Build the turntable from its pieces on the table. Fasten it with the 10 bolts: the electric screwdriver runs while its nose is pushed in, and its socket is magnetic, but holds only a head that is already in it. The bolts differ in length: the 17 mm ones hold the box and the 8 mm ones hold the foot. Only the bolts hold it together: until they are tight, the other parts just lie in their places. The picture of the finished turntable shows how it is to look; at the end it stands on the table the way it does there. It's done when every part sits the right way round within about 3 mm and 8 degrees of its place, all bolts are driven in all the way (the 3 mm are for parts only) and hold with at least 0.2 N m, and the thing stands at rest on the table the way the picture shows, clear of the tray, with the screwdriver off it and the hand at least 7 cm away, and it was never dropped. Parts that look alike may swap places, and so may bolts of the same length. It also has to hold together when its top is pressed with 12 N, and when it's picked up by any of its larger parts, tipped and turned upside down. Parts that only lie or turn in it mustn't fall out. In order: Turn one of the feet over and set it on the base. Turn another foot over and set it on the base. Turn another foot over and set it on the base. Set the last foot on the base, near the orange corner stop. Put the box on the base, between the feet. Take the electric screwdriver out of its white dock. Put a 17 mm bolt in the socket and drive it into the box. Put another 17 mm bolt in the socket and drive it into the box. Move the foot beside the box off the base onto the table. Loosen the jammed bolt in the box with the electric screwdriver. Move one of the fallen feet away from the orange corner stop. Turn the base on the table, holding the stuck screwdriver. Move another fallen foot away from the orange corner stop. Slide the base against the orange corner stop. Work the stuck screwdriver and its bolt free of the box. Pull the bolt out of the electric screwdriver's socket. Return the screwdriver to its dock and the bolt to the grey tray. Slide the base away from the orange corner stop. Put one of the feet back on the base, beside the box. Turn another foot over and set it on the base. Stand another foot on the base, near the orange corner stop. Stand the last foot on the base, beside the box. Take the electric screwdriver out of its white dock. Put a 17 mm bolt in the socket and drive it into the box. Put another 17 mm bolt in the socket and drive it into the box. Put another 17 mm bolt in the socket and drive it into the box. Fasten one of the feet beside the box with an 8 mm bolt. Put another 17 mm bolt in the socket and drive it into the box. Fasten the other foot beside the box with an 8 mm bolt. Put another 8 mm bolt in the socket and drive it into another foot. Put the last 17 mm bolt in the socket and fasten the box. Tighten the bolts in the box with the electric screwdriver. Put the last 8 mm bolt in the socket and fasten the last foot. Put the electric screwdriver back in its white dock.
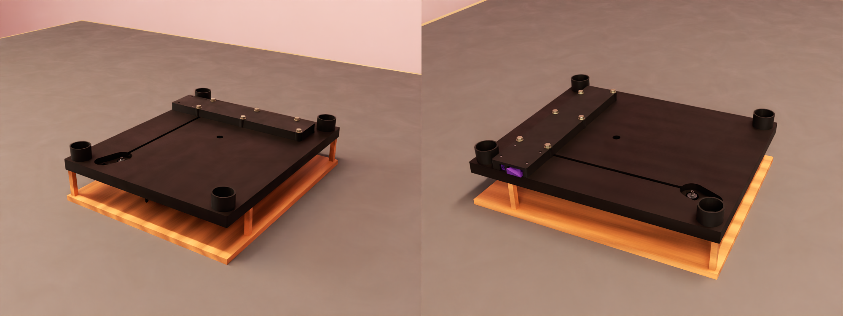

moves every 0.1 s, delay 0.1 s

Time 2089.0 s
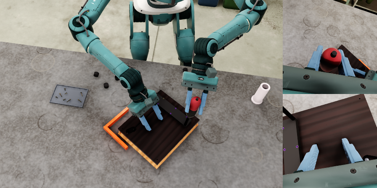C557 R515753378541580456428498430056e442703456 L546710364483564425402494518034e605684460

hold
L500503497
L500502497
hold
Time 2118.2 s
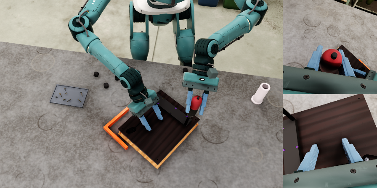C557 R515753378541580456428498430056e442704456 L546710364483563424402494517034e606685460

hold
hold
hold
hold
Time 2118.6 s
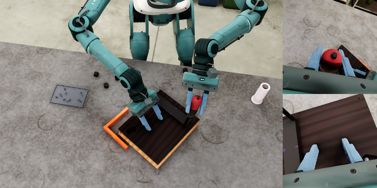C557 R515753378541580456428498430056e442704456 L546710364483563424402494517034e606685460

hold
hold
L500502497
L501502498
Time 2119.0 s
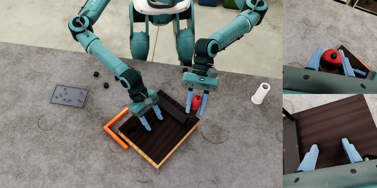C557 R515753378541580456428498430056e442704456 L546710364483563424402494517034e606685460

L503502499499500500500e506497502
L504502500
L506503501498500500500
L507503502498500501500
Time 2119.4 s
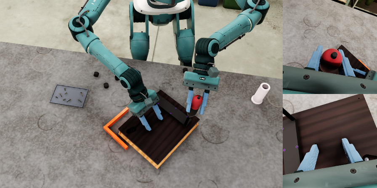C557 R515753378541580456428498430056e442704456 L547710365482562424402493517034e609685461

L507503502
L507503501499500500500
L506502501
L505503500499500499500
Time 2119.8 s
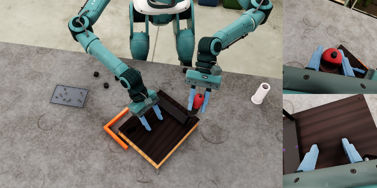C557 R515753378541580456428498430056e442704456 L548710366480560423402490518034e612685462

L504502500
L504502500498499498500
hold
L504502499497499499500
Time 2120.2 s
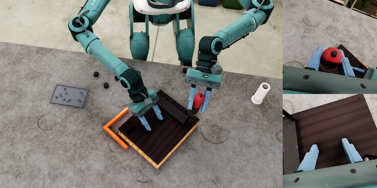C557 R515753378541580456428498430056e442704456 L548710367480561423402490518034e612685462

L505502500
L505502500
L505502500498499499500
hold
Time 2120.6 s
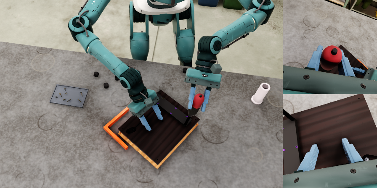C557 R515753378541580456428498430056e442704456 L548710367479559422402490519034e613685462

hold
hold
hold
hold
